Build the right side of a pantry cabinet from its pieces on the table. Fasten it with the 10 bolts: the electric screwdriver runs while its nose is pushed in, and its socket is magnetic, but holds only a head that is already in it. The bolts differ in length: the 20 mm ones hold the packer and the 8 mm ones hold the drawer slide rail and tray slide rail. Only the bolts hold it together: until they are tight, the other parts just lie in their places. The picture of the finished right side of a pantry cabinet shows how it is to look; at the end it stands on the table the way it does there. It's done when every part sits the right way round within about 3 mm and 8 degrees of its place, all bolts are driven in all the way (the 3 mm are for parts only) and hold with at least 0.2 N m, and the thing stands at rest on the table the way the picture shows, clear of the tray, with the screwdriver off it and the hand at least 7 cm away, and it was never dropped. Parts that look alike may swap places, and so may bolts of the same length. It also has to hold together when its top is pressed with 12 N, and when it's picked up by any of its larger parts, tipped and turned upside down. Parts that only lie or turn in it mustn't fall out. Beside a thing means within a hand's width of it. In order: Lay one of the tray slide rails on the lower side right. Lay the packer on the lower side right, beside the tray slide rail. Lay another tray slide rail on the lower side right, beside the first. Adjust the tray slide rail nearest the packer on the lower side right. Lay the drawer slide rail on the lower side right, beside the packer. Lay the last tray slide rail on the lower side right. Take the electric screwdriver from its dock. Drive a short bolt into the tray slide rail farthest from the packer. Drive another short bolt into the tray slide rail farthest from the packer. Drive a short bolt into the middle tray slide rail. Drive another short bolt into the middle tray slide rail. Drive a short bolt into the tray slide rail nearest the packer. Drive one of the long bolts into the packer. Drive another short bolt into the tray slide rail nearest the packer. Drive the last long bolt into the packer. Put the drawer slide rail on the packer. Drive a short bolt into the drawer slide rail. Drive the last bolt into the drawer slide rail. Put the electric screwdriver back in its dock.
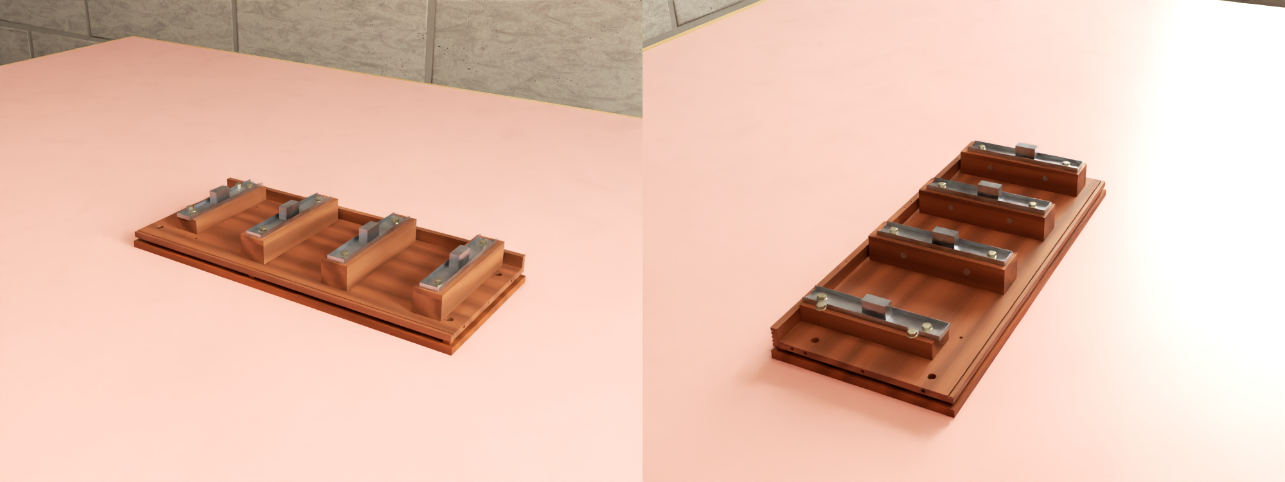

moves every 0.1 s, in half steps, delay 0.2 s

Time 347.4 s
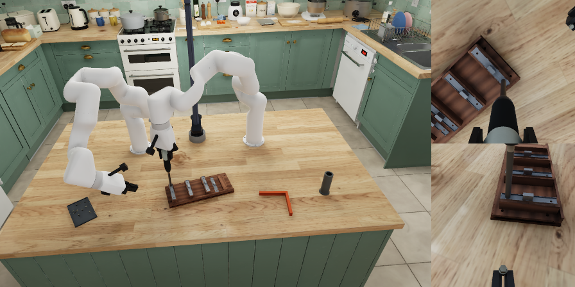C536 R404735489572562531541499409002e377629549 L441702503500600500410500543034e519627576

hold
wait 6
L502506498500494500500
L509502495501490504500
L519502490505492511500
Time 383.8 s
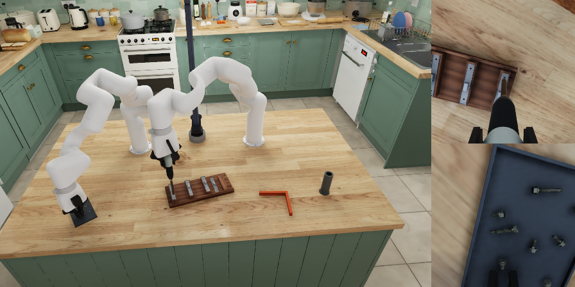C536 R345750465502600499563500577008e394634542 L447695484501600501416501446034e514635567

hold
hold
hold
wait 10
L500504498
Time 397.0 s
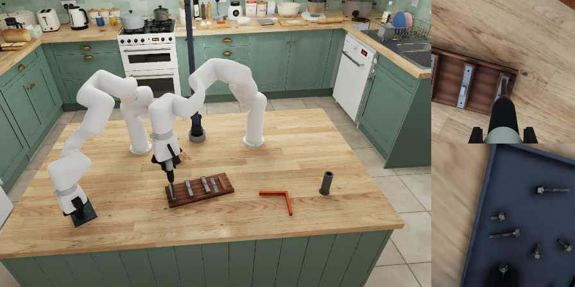C536 R345752465502600498563500577008e394635541 L448700483501600501416501446034e514635567

L498500504
hold
hold
L500500500
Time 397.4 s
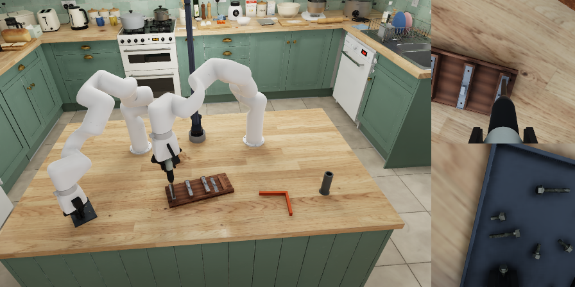C536 R345752465502600499563500577008e394636540 L447700484501600500416501446034e513635567

L502500498
hold
hold
hold
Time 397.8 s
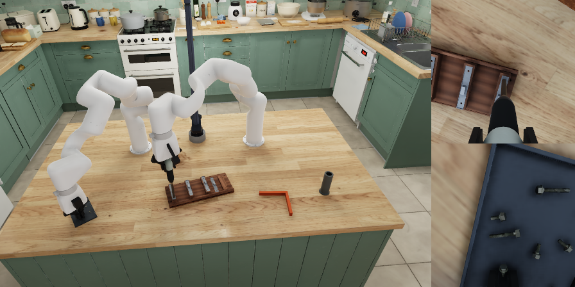C536 R345752465502600499563500577008e394636540 L448700483501600501416501446034e514635567

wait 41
L500504500
L500508500
L500510500
L500510500
hold
hold
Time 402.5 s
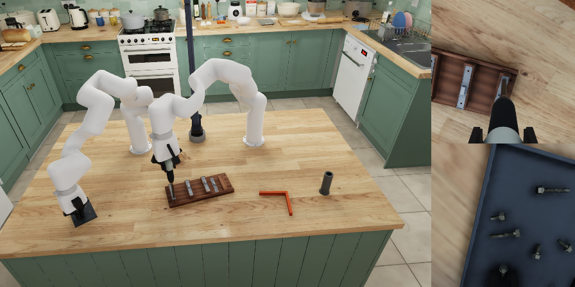C536 R345752465502600499563500577008e394636540 L447700483501600501416501446034e514635567

hold
hold
hold
L500510500
L500512500
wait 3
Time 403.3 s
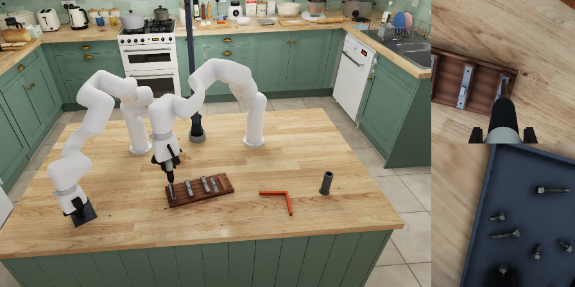C536 R345752465502600499563500577008e394636540 L447701483501600501416501446034e514635567

L500512500
hold
hold
hold
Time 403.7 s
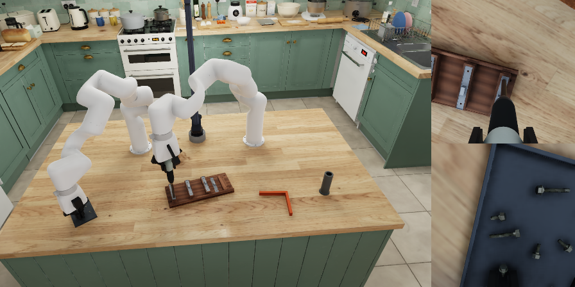C536 R345752465502600499563500577008e394636540 L447701483501600501416501446034e513635567

L500512500
R500500500500500500495
hold
hold
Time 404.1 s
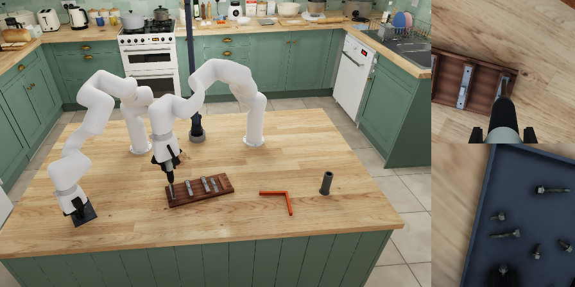C536 R345752465502600499563500577008e394636540 L447701483501600501416501446034e513636567

R500502500500500500490 L500512502
hold
hold
L500512500
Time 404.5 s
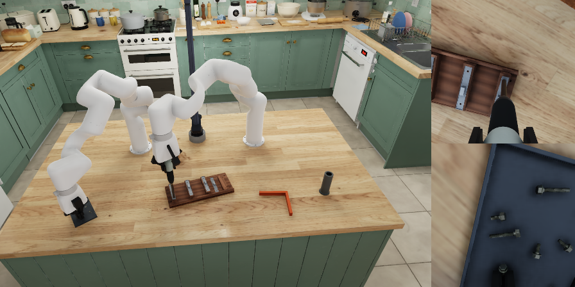C536 R345752465502600498563500577002e394636540 L447701483501600501416501446034e513635567

hold
hold
L502512500
hold
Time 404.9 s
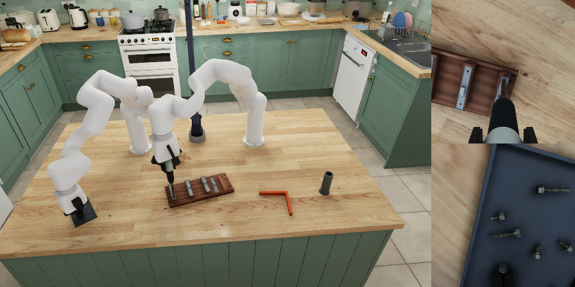C536 R345752465502600499563500577002e394636540 L447701483501600501416501446034e513636567

L500512500
hold
hold
hold
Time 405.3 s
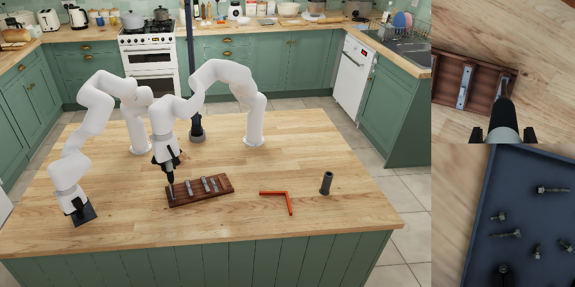C536 R345752465502600499563500577002e394636540 L447702483501600501416501446034e513636567

L502512500
hold
hold
L500512500
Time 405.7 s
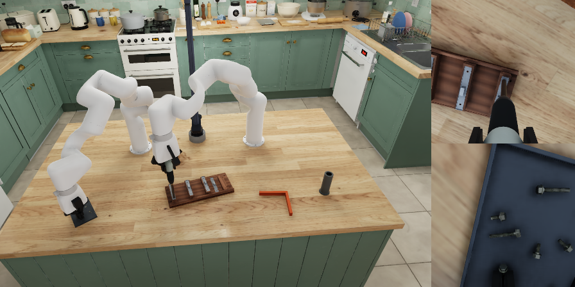C536 R345752465502600499563500577002e394636540 L447702483501600501416501446034e513635567

hold
L500514502
hold
hold
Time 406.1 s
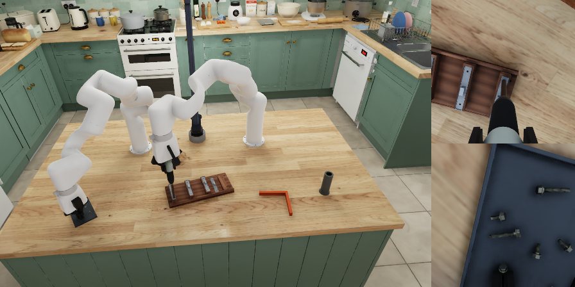C536 R345752465502600499563500577002e394636540 L447702483501600501416501445034e513636567

hold
hold
hold
L500514500
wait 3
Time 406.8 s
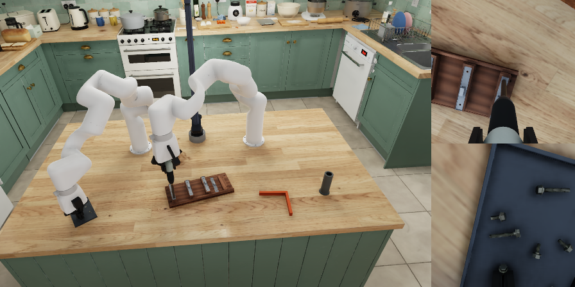C536 R345752465502600499563500577002e394636540 L447702483501600501416501446034e513636567

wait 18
R500494500
R500480500
R500466498500498500500
R500464498500492498500
R502468500502484496500
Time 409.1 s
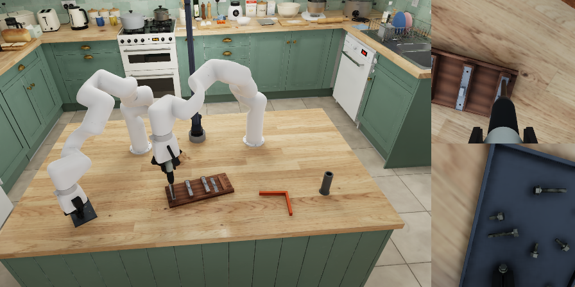C536 R345750465502600498563500577002e394634542 L447702483501600501416501446034e513636567

R502468502503472494500
R508468503501460490500
R512470503502450486500
R515474506502444484500
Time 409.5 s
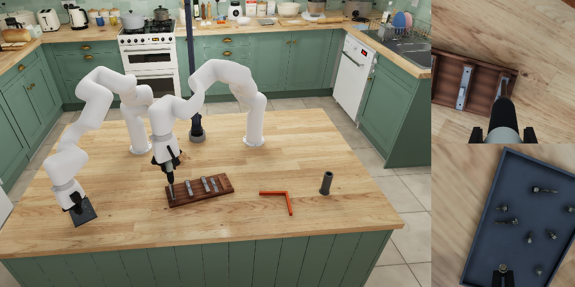C536 R346743465505600500551498586002e392631545 L447702483501600501416501446034e513636567

R520472504500440484500
R519476508498440484500
R523478509498440482500
R523482509497440479500
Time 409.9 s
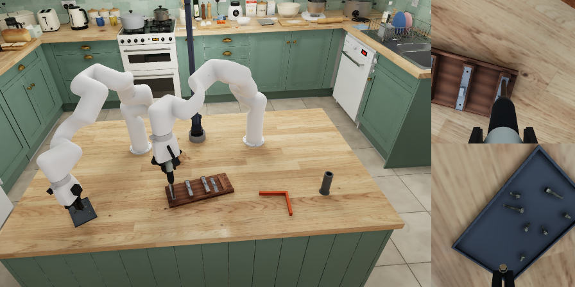C536 R349737466514599504513494599002e387629547 L447702483501600501416501446034e513636567

R527484509495440479500
R527488509493442479500
R529488512491442479500
R527492511489442478500
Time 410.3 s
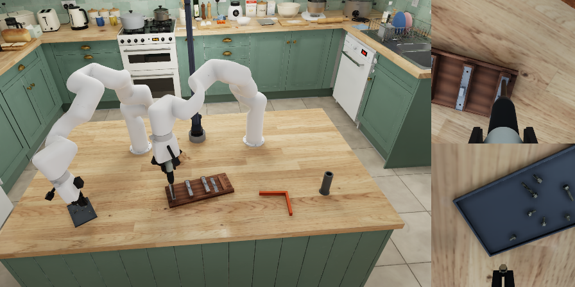C536 R354734468525596509469499595002e384628548 L447702483501600501416501446034e513636567

R529492510487442478500
R529494510487442476500
R531494510485444476500
R529496510483444474500
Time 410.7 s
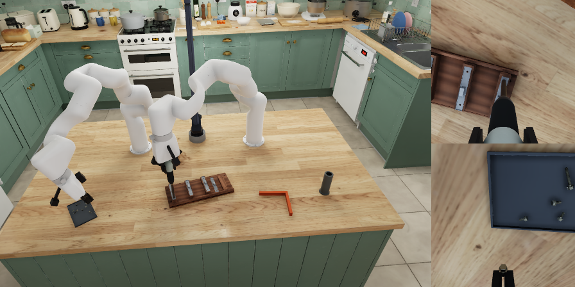C536 R360732470534593514434513574002e382628549 L447702483501600501416501446034e513636567

R531498512483444474500
R529498512481444473500
R531498512479446473500
R531498510477448473500
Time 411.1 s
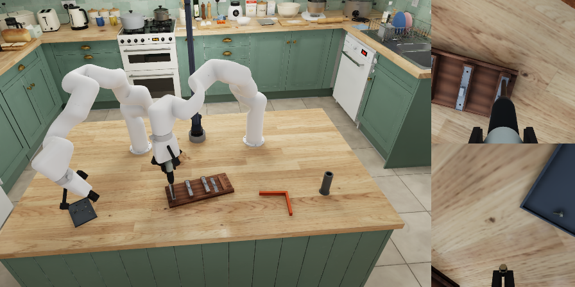C536 R366731473544588519415534541002e379629548 L447702483501600501416501446034e513636567

R531500512477450473500
R531500514475450471500
R529500512473450470500
R529500512471450470500
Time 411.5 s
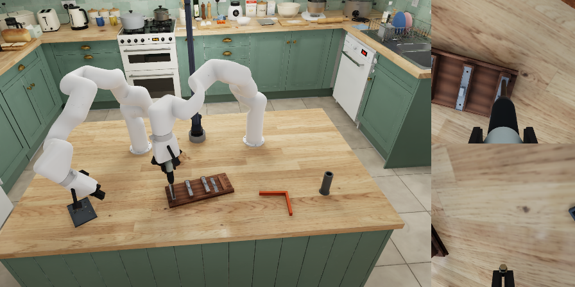C536 R372731475551583522414551505002e378629548 L447702483501600501416501446034e513636567

R529498510471452470500
R529496510470454468500
R531500510470456468500
R531500512468456468500
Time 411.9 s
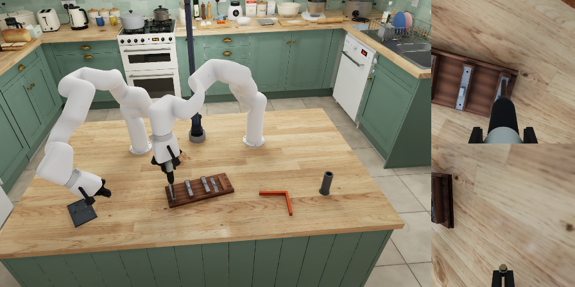C536 R379730477560575526435565461002e375630547 L447702483501600501416501446034e513636567

R531502514466456468500
R529500514464458465500
R531500510464460465500e495508491
R531500510464462467500
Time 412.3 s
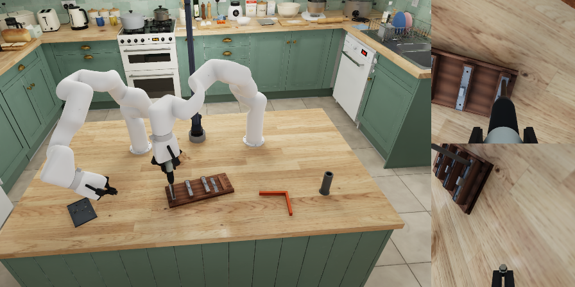C536 R385730480568567530468563430002e372632546 L447702483501600501416501446034e513636567

R531502510462462467500
R527502513462464465500
R529502514460466465500
R529502510462468465500
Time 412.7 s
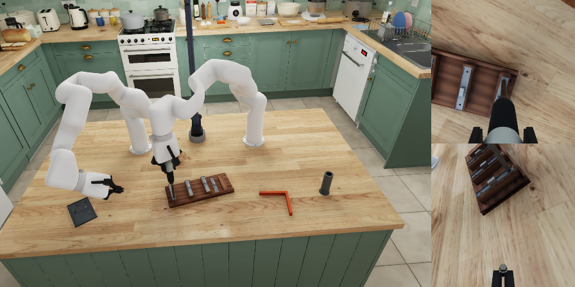C536 R392730482574558533504545411002e371633545 L447702483501600501416501446034e513636567

R531506510462470467500
R527510511468476470500
R521512509473482476500
R519518508482488484500
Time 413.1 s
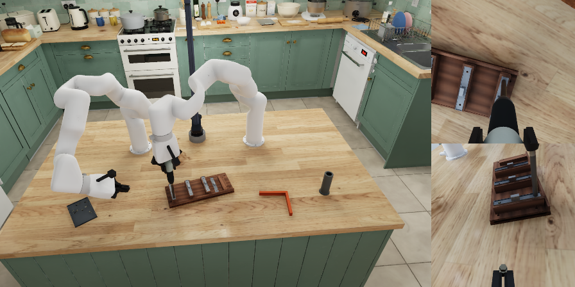C536 R397731484580549535532515406002e368635543 L447702483501600501416501446034e513636567

R517520506489492491500
R517518508
R525512511
R527504507
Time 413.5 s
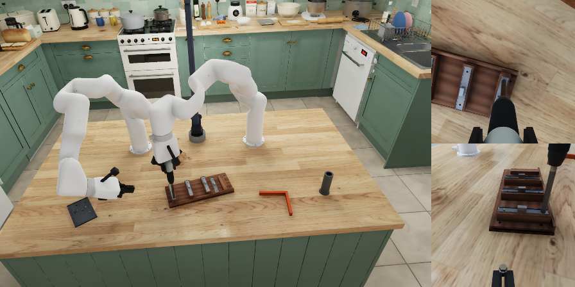C536 R401735486582545536540501408002e367637541 L447702483501600501416501446034e513636567

hold
R504502502
hold
hold
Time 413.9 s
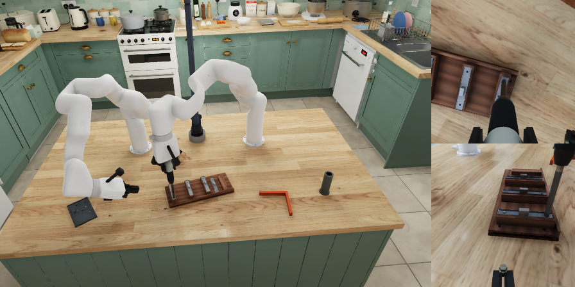C536 R405736487582545536540501408002e368636542 L447702483501600501416501446034e513636567

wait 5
L502512502
L504508502498496502500
L505504505498490504500
L515504510495492507500
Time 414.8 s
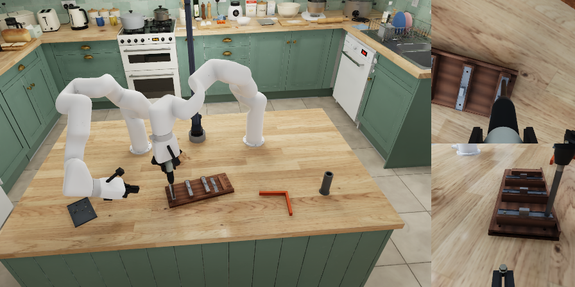C536 R405736488582545536540501408002e368636542 L447702483501600500416501446034e513635567

L526506515490496513500
L535508523488500519500
L541510525487500523500
L543512528485500524500
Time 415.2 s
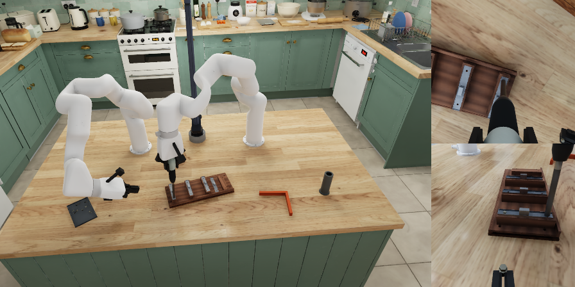C536 R405736488582545536540501408002e368636542 L452702486491599493419489443034e522626575

L543516530485500524500
L539518529487500521500
L535516525490500519500
L526514519492500513500
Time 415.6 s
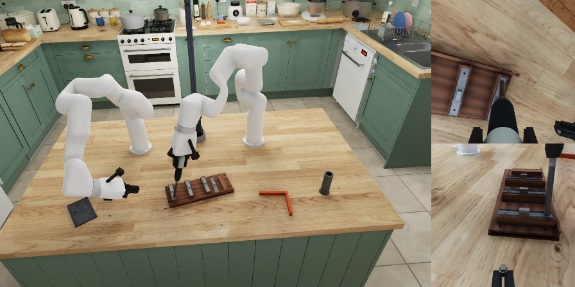C536 R405736488582545536540501408002e368636542 L460703491472594481423466446034e536618586

L518508514495500509500
L511490509
L504468502
L492438499504500497500
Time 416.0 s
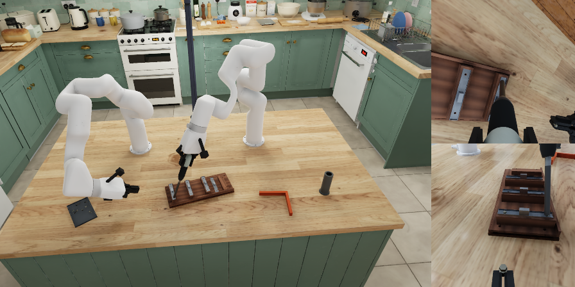C536 R405736488582545536540501408002e368636542 L464705495464590475427456448034e542616591

L482416498504498497500
L460408499507498495500
L440412499509496491500
L419432500512496487500
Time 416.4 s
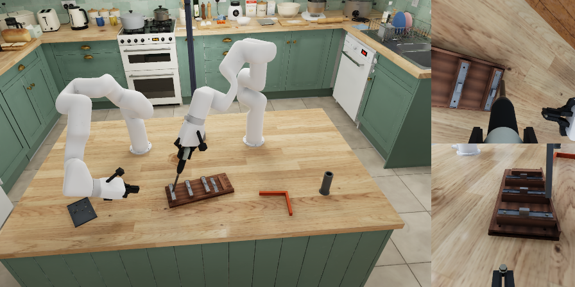C536 R405736488582545536540501408002e368636542 L462693495466592478426460446034e543616592

L406444496512494487500
L396458495511494489500
L390466496509496489500
L387472498509496489500
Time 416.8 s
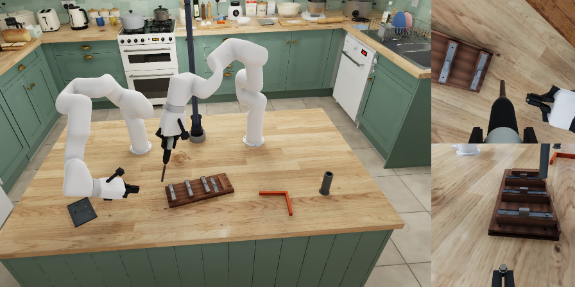C536 R405736488582545536540501408002e368636542 L443679494476596486425472439034e529621582

L392480495509496489500
L412496491507496493500
L430514497506496497500
L458528497502498498500
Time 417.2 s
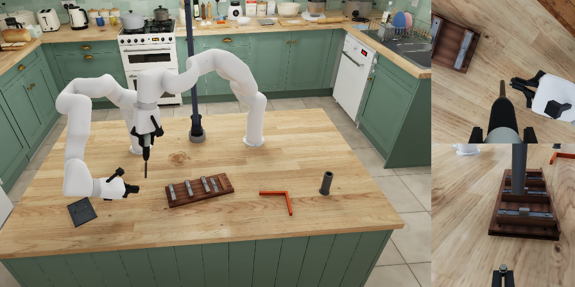C536 R405736488582545536540501408002e369636542 L422676493485599492425483436034e509638568

L480530498
L494518499
L498506500
hold
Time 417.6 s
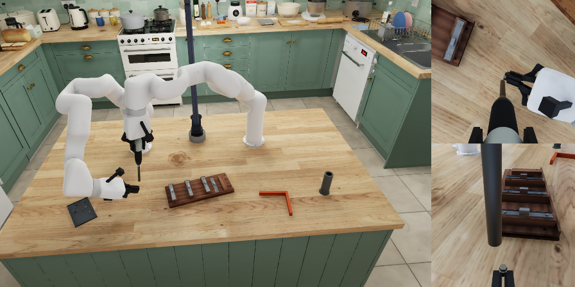C536 R405736488582545536540501408002e368636542 L416682493486599494426485435034e504645565

hold
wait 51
R500498502
R499494506
R499492510
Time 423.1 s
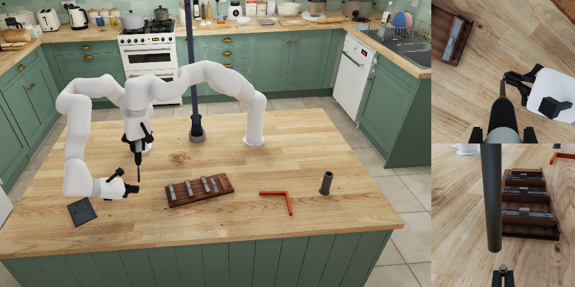C536 R405736488582545536540501408002e368636542 L416682493485599493426485435034e504645565

R499492508
R501490504
R502488502
R504488500
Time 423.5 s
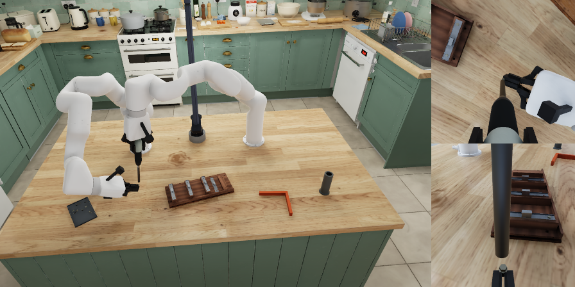C536 R405734489582545536540501408002e369635544 L416682493485599493426485435034e504645565

R502488500
R502490502
R500494502
R500498500500500500500
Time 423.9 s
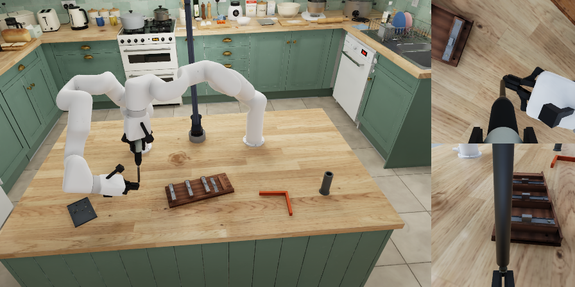C536 R405732489582545536540501408002e369633545 L416682493485599493426485435034e504645565

R500496498
R500496500
hold
R502498500
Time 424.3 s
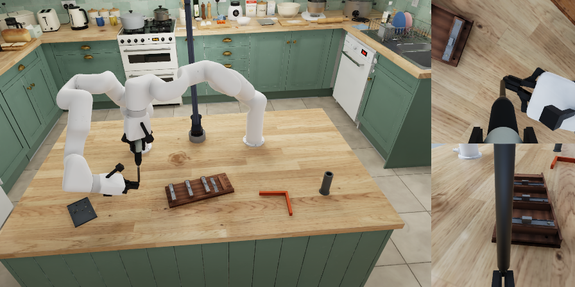C536 R405731489582545536540501408002e369633545 L416682493485599493426485435034e504645565

R500496500
R500498500 L500498500
R500500500
hold
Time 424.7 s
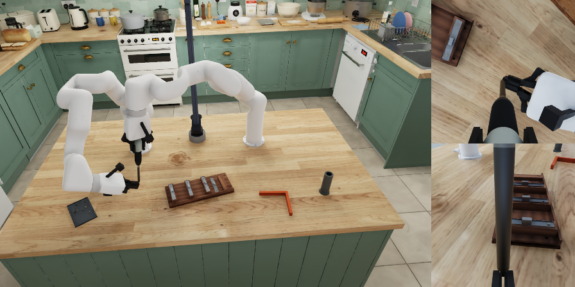C536 R406731490582545536540501408002e370633546 L416682493485599493426484435034e504645565

hold
hold
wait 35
L498500500498512500500
L500500500496528500500
